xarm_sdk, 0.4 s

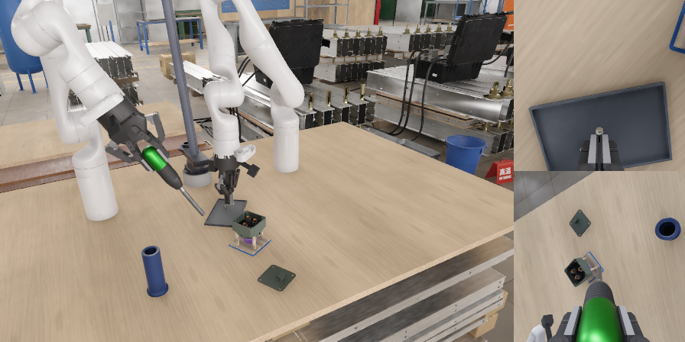R 408 -205 290, 14 48 -87, -22 -84 -50, 32. L 254 17 56, 0 -3 -100, 67 -74 2, 2. Camera 1184 -330 605, -82 39 -43, 45 89 -3
right.set_servo_cartesian([408.4, -204.8, 290.4, -150.3, -0.5, -15.3])
right.set_gripper_position(321)
left.set_servo_cartesian([254.4, 17.4, 55.5, 178.9, 1.2, 41.9])
left.set_gripper_position(17)

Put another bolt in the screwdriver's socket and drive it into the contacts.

right.set_servo_cartesian([408.4, -205.1, 291.1, -150.2, -0.5, -15.3])
right.set_gripper_position(4)
left.set_servo_cartesian([286.1, 1.8, 82.9, 172.0, 4.9, 17.1])
left.set_gripper_position(0)
